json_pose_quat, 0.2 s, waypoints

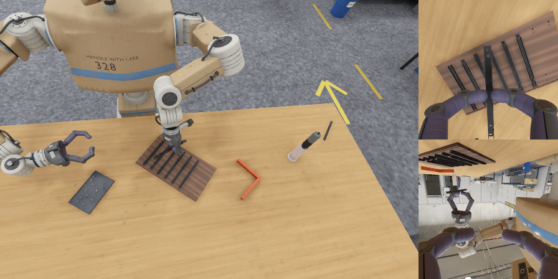R 345 -143 909, -26 97 0, -97 -26 0, 36, tips 0 -26 130, 0 26 131. L 392 143 876, -1 1 -100, 90 43 -1, 4, tips 0 12 130, 0 -9 130. Base. Camera 782 116 1637, -46 20 -86, 20 97 12
{"right": {"position": [0.345, -0.143, 0.909], "rotation": [0.431, -0.560, 0.431, 0.561], "gripper": 0.036, "thumb": [0.000, -0.026, 0.130], "index": [0.000, 0.026, 0.131]}, "left": {"position": [0.392, 0.143, 0.876], "rotation": [0.008, -0.535, -0.845, 0.001], "gripper": 0.004, "thumb": [0.000, 0.012, 0.130], "index": [0.000, -0.009, 0.130]}, "base": [0.000, 0.000, 0.000]}

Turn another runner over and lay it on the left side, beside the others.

{"right": {"position": [0.344, -0.143, 0.909], "thumb": [0.000, -0.027, 0.130]}, "left": {"position": [0.428, 0.174, 0.855], "rotation": [0.010, -0.475, -0.880, -0.003], "gripper": 0.000, "thumb": [0.000, 0.007, 0.127], "index": [0.000, -0.001, 0.126]}}
